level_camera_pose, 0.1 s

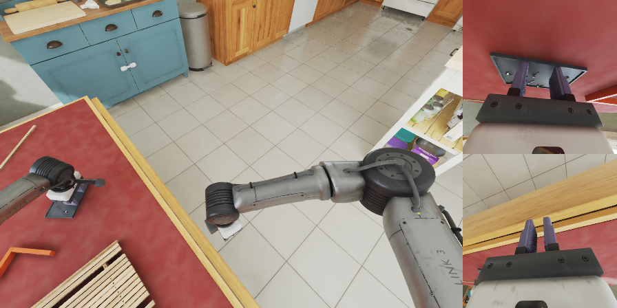R -20 593 172, 1 100 1, 54 0 -84, 16. L -560 661 298, -27 96 1, -1 0 -100, 40. Base. Head 0 54. Camera 682, 0 81 59, 100 0 0
R495648293501600501554500416016 L360665324473596501499500400040 B500500500 E500500

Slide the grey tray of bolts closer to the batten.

R496648293501600501554500416016 L373666322474597500499500400040
